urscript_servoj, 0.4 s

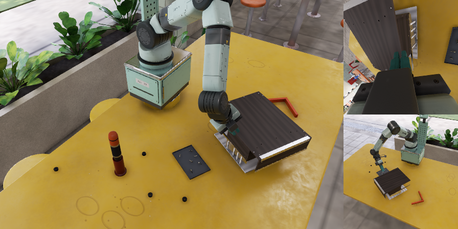R joints 9 48 -29 105 -114 -61 128, 462 -166 175, 22 49 -84, -41 -74 -54, 6. Camera 673 -879 911, -42 60 -68, 82 57 0
servoj([0.1595, 0.8294, -0.5124, 1.8333, -1.9849, -1.0729, 2.2303])
rq_move(238)

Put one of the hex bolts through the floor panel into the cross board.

servoj([0.2214, 0.8565, -0.4082, 1.7362, -1.9500, -1.1693, 2.0062])
rq_move(255)
